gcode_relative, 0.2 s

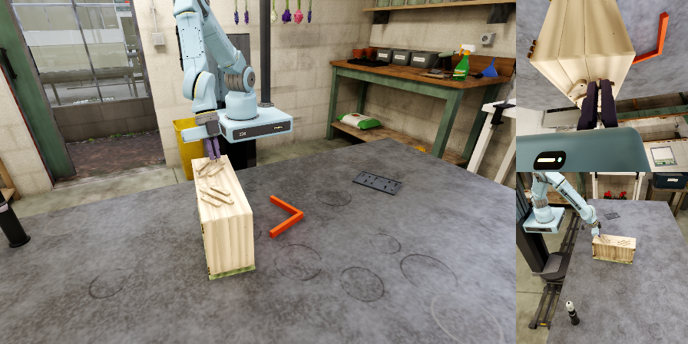R 564 -273 191, 36 4 -93, -7 100 2, 6. Base. Camera 1268 -449 521, -81 35 -48, 41 91 -2

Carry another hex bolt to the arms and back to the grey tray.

G91 G1 X0.2 Y-0.1 Z1.0 A0.0 B-0.1 C4.4 S5.2
